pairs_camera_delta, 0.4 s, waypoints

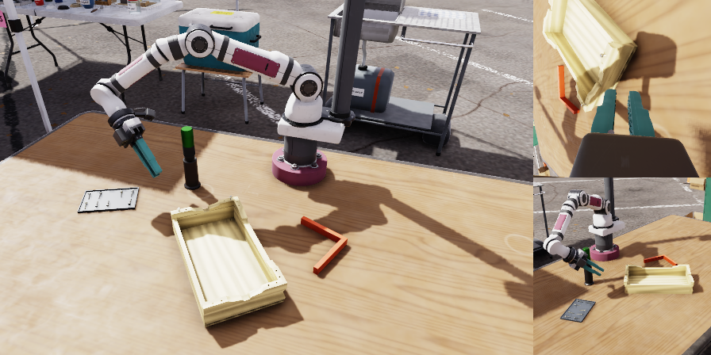R -284 -17 1029, 55 83 -5, -52 39 76, 12. Camera 688, 2 -83 -56

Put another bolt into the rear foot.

position x=-69 y=+3 z=+40 rotation rx=-15.3 ry=-27.8 rz=+14.7
